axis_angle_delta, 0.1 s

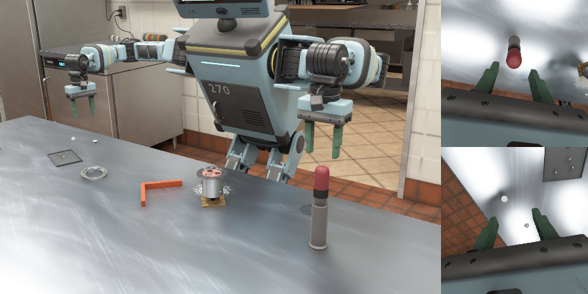R 364 -556 131, 0 1 -100, 98 -21 0, 61. L 517 568 253, 0 0 -100, 2 -100 0, 54. Base. Camera 1440 1007 630, -73 -59 -34, -62 79 -3

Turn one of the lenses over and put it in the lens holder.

right position: -0.7 -4.6 -2.4; rotation: -0.04 -0.02 -1.00 11.5; gripper: 5.5
left position: 0.0 0.0 0.1; rotation: 0.23 -0.95 0.19 0.1
base: 0.0 0.0 0.0
